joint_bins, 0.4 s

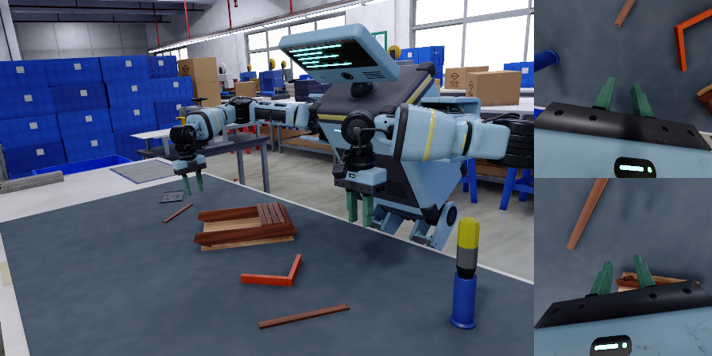R joints 141 59 -119 82 -75 82 113, 544 -447 105, -7 4 -100, -99 9 7, 37. L joints 127 57 -85 109 96 -98 53, 489 290 172, 0 0 -100, 0 -100 0, 30. Torso joints 340. Base. Camera 1133 848 513, -56 -79 -27, -80 59 -8

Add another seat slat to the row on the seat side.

122 128 127 83 127 124 215 96 128 128 128 128 128 128 128 70 128 128 128 128
